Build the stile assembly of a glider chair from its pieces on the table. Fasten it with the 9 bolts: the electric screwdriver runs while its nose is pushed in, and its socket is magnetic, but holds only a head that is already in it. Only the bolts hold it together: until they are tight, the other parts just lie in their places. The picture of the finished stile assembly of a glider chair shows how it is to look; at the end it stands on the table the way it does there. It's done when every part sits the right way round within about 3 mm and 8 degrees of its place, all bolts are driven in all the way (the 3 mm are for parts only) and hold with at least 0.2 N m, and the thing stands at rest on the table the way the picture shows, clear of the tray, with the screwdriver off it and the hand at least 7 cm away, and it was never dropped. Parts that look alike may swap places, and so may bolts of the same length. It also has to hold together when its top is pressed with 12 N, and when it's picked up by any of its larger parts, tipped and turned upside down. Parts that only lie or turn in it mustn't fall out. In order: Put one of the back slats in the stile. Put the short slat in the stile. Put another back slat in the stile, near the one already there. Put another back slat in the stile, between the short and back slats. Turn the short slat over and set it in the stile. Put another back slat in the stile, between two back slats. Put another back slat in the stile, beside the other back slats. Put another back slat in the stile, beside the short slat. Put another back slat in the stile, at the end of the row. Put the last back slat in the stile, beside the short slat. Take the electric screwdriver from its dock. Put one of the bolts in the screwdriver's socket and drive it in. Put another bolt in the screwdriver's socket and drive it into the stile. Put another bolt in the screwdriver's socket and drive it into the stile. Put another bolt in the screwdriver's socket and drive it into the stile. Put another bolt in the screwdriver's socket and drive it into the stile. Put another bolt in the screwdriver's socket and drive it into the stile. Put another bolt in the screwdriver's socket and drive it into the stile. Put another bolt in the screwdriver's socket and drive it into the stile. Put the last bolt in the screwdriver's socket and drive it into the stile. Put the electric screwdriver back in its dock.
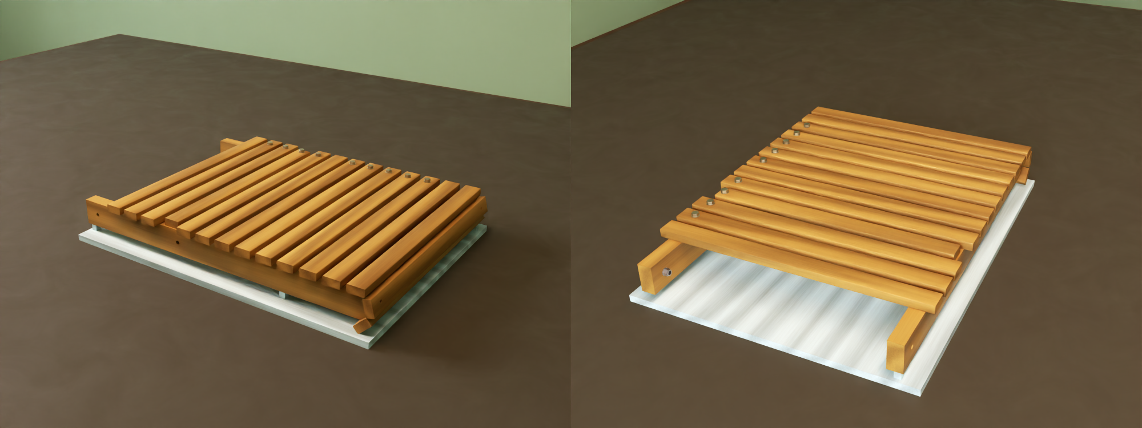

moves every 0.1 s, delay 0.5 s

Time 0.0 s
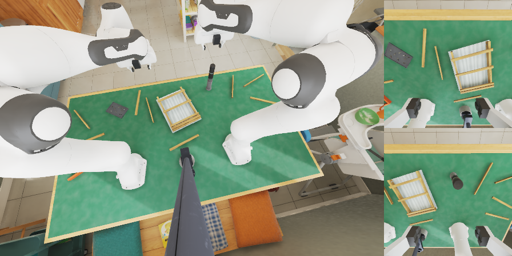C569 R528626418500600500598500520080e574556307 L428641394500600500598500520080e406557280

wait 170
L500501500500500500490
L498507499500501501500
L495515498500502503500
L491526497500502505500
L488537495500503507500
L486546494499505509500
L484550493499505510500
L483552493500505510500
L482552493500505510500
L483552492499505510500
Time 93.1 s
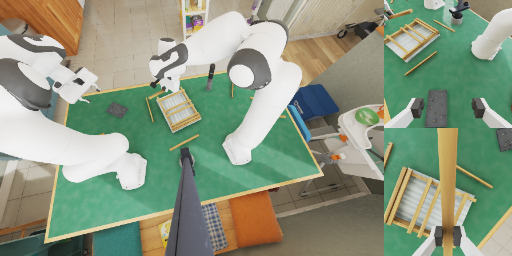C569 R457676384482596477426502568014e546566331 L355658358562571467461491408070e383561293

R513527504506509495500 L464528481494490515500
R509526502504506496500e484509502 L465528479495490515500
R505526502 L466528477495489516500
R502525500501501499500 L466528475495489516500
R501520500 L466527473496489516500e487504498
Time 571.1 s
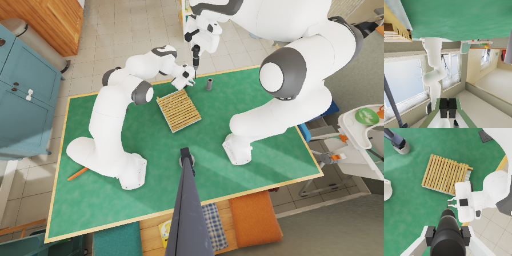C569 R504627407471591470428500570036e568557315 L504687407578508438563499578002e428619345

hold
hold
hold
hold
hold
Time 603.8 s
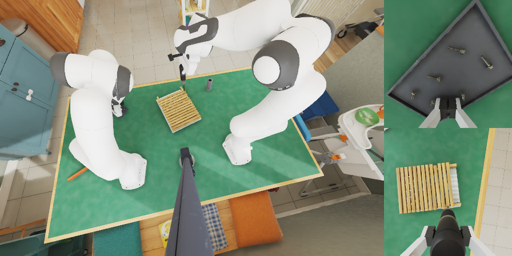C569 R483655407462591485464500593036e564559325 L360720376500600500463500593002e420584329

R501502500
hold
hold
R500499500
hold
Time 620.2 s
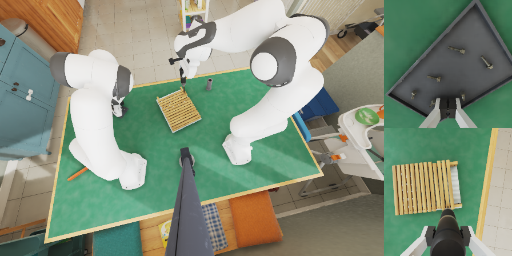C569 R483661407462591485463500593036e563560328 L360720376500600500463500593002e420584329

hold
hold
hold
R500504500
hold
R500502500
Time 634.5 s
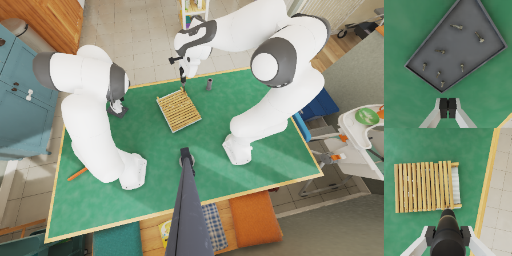C569 R483659407462591484459500591036e563560327 L370709378510599498467505594002e420575319

L554491513499506483500
L554491513500506483500
L554491512500505482500
L554492512500505482500e506507508
L554492512501505482500
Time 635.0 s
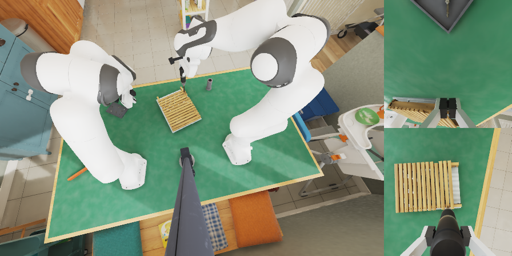C569 R483659407462591484459500591036e563560327 L399705384537592492482516597002e419572316

R500497500 L555492513501505483500
R500491500 L553492513501504483500
R500483501 L554491512501504482500
R502474501500499500500 L553491512502503482500e508513512
R505469500500498500500 L554490512502503482500
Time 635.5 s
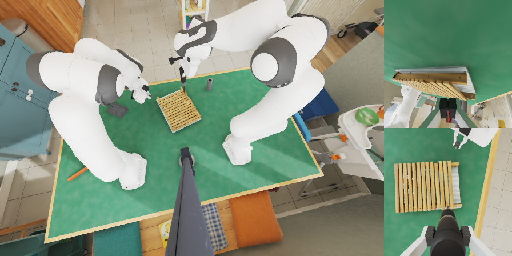C569 R483659407462591484459500591036e563560327 L428700391562577485498521598002e421575319

R510467500500495500500 L554490512502502482500
R517466501500492500500 L553490513502502482500
R526463501500488500500 L553491513503502482500
R532461500500485500500 L553491513503501482500e510521514
R533462500500484499500 L552491513502500482500
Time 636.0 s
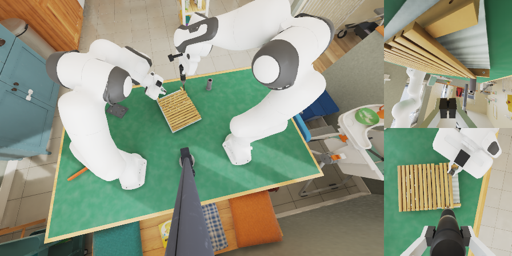C569 R483652406463591483459500591036e564559322 L457695397581555480512517598002e425581324

R530469501500486499500 L550492512502501483500
R522486501499489500500 L542493511502500485500
R514502501499493500500 L533494509502499488500
R506511500 L523496507502499491500
R502511500 L515498504501499495500
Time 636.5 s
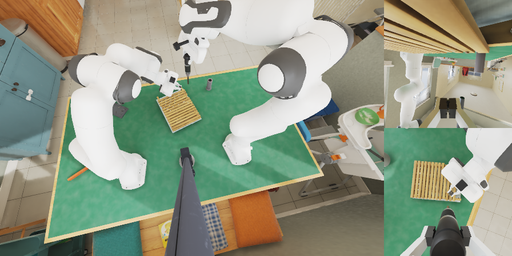C569 R495633406467591477441499581036e567557314 L485690403593528478521508597002e429591331

L507500502500499497500
R500501500
L499500501500500500500
hold
hold
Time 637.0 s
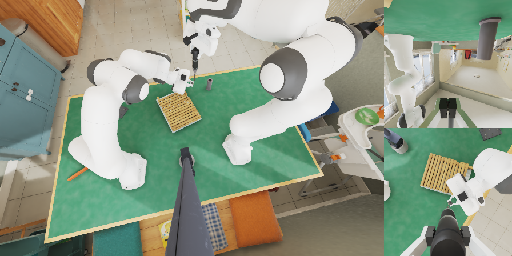C569 R503630406470591472431500572036e568557314 L504686407597509477524500597002e431599336

hold
hold
hold
hold
hold
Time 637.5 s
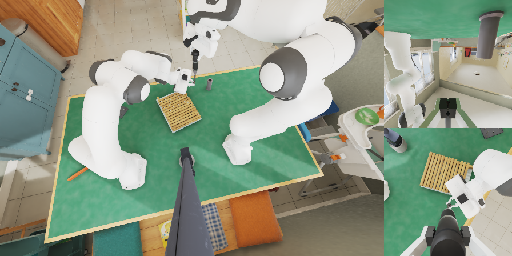C569 R503631406471591472431500572036e568557314 L505686408597507477523500597002e431599336

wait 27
R500501500
R500503499
R500504499
R500503500
R500502500
R500503500
R500503500
R500503500
R500503500
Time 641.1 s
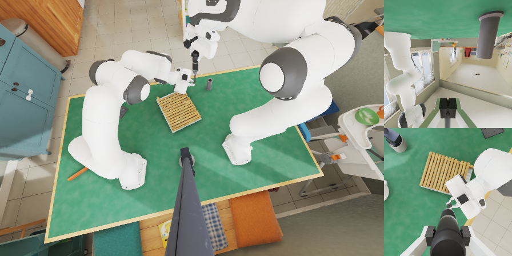C569 R503633406471591472431500572036e568557315 L505686408597507477523500597002e431600336

R500504500
R500504500
hold
R500503499
hold
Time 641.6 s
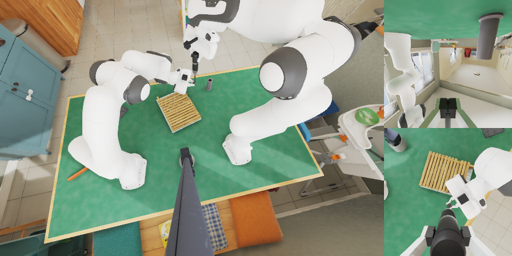C569 R503634406470591472431500572036e568557315 L505687408597508477523500597003e431600336

L500499500
R500501500 L500498500
R500500500500502500500
R500498500500505500500
R500497500500507500500e497500492
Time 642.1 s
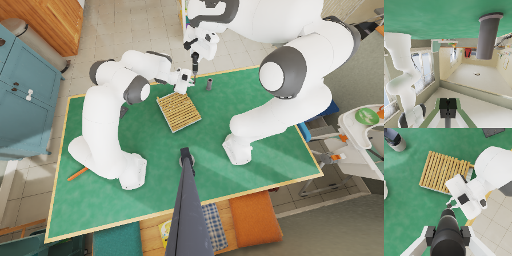C569 R503635406471591472431500572036e568557315 L505687408597508477523500597003e431600336

R500497500500508500500
R500498500500511500500
R499498500500514500500
R499499500500515500500
R499499500500515500500
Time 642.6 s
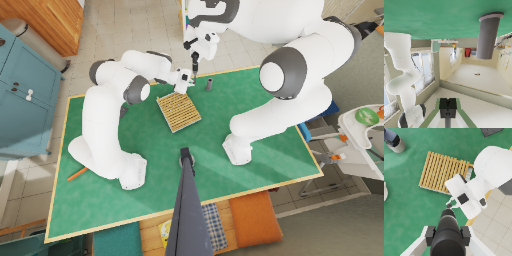C569 R503634406469591473434500575036e567557314 L505686408597507477523500597003e431600336

R500499500500513500500
R500498501500510500500
R500498501500507500500
R500498500500505500500
hold
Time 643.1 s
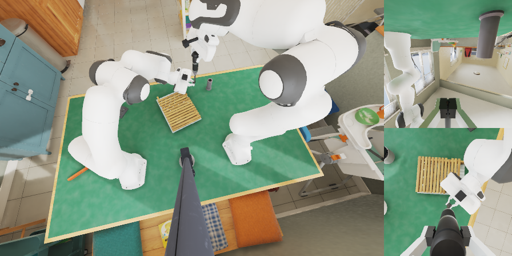C569 R503634407464591482453499588036e567557308 L505686408597507477523499597002e431599336

hold
hold
hold
hold
L500501500500500500514
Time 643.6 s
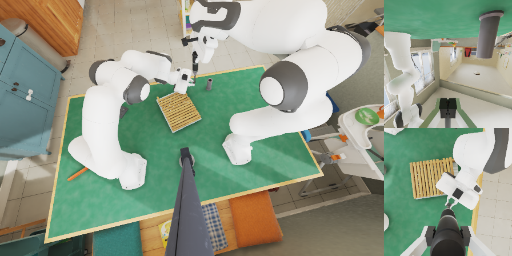C569 R503634407461591487468499595036e567557305 L505686408597507477523499597002e431599336

L500501500500500500507
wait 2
R501497500 L500500501500500500497
R500493500
R500489500 L500500500
R500487500 L500500500500500500497
R500489500
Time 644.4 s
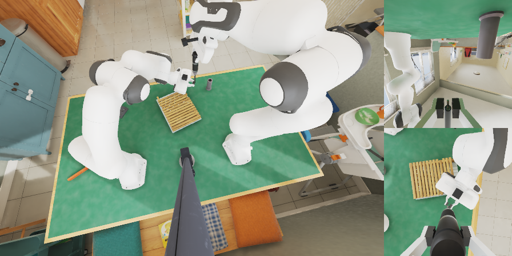C569 R503634407461591487467499595036e567557305 L505687408597507477523500597010e431600336

hold
R500498500
hold
hold
hold
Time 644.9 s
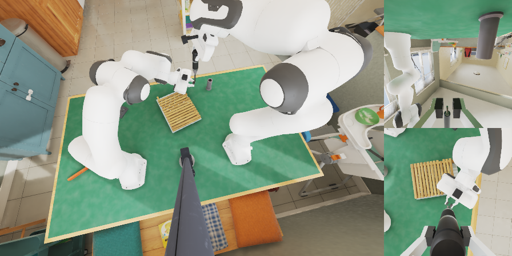C569 R503629407461591487467499595036e567557304 L505687408597507477523500597011e431600336

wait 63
L496499501e502499499
L489499502500500500504
R499498500 L479498502499500502500
R497497499500498500500 L470498500497499505500
R491504497500496500500 L462496496495498510500
R484516496500493500500 L454496493493498514500
R478527494500490500500 L451495491492498516500e490474484
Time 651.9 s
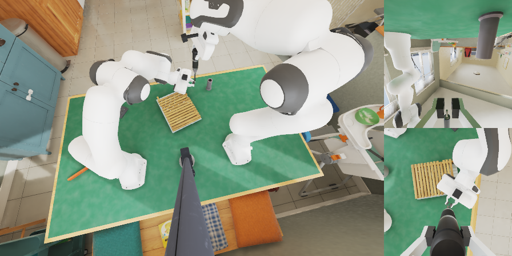C569 R503629407461591487467499595036e567557304 L504686408597507477523500597010e431600336

R474532492500489500500 L449497489491497517500
R474531491500489500500 L450497488491497517500
R477528492499490500500 L449498490491497517500
R484523495499493500500 L449499490491496517500
R490520497500496500500 L449500490492495517500e492484485
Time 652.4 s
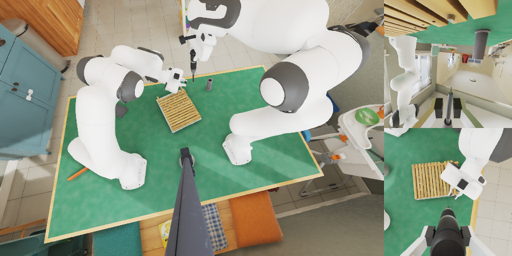C569 R498633405462591484460499592036e566557309 L485685407596521479519511598014e425589331

R496515499 L449501490493495517500
R499512499 L449502490493494517500
R499507499 L447503490493493516500
L448504489493493516500
R500498500500499500500 L448506489493492517500
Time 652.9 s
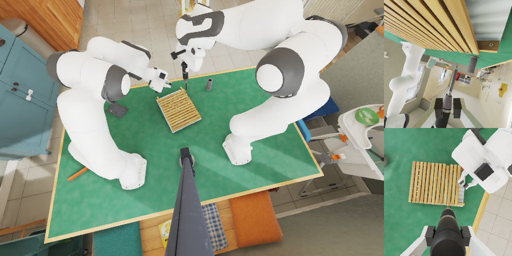C569 R487649402466591477445500583036e564558320 L457684401587545481504531595014e419577322

L449506490494492517500e495492490
R500499501500500500500 L449508490495491516500
L449509491495491516500
L448509490495490516500
L447509490496490516500
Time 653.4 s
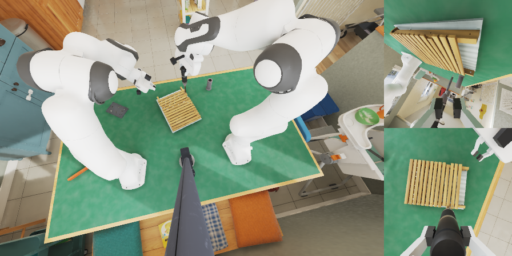C569 R486653401466591477444500583036e564559322 L430685395573566484482541589014e413571315

L447511489497489516500
L448513490497489517500e502501502
L448514490497489516500
L448515490498489516500
L447515490499488516500
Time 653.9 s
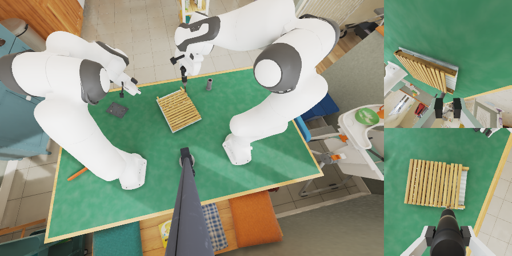C569 R486653401466591477444500583036e564559322 L402689390554583489454540579014e410568312

L449516490500488515500e507510513
L449517490501488515500
L449518490501488515500
L453517491501488514500
L459516493501490512500
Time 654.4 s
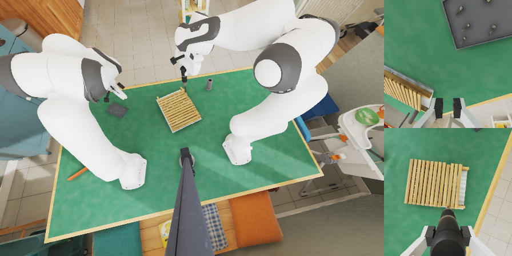C569 R486653401466591477444500583036e564559322 L374696384531595494429527565014e411570315

L470518495501493509500
L482521497501496505500
L492520498501498503500
L497516500
L499510500
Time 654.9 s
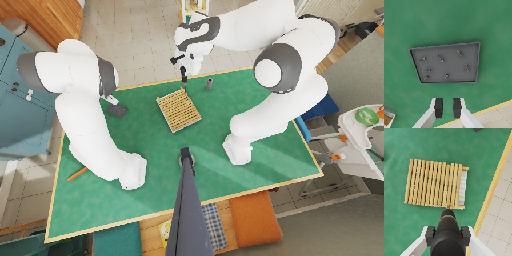C569 R486653401466591477444500583036e564559322 L348705379507600499412507548014e413578325

L500505500
hold
hold
hold
hold
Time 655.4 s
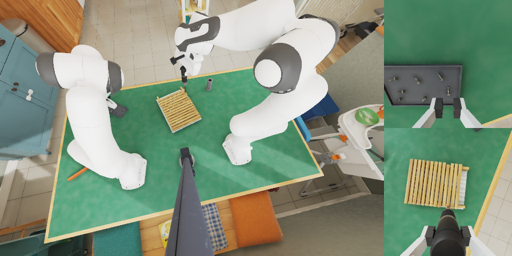C569 R486653401466591477444500583036e564559322 L341714378500600500410500543014e411584331

hold
hold
hold
hold
hold
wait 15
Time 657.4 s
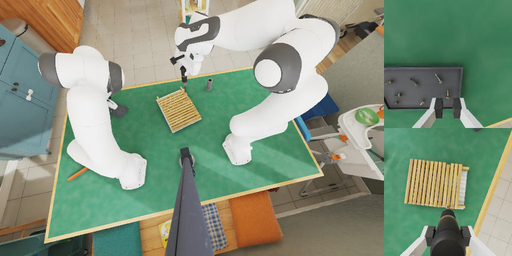C569 R486653401466591477444500583036e564559322 L341715378500600500410500543014e411584332

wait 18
L500500500500500500497
L500503500500501500509
L500508500500502500500
L500511501500502500497
L500509501500501500497
L500506500
L500504500
L500503500500500500497
L500503500
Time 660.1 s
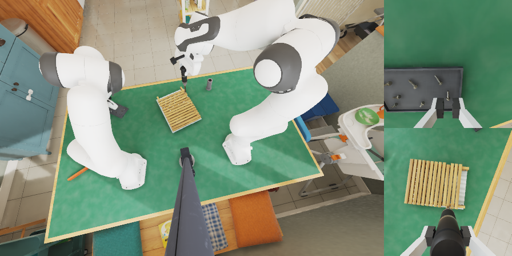C569 R486653401466591477444500583036e564559322 L341717378500600500410500545013e411586333

hold
L500500500500500500505
hold
L500500500
hold
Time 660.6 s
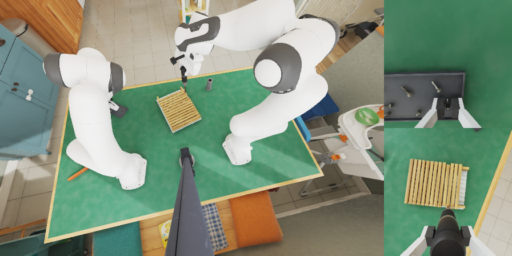C569 R486653401466591477444500583036e564559322 L341720378500600500411500545008e410588335

hold
hold
hold
hold
hold
L500500500500500500497
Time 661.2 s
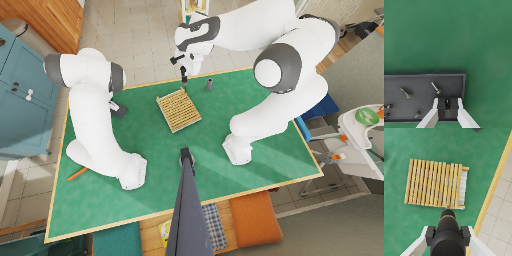C569 R486653401466591477444500583036e564559322 L341720378500600500411500545007e410588335

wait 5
L500500500500500500496
hold
hold
L500500500500500500509
hold
hold
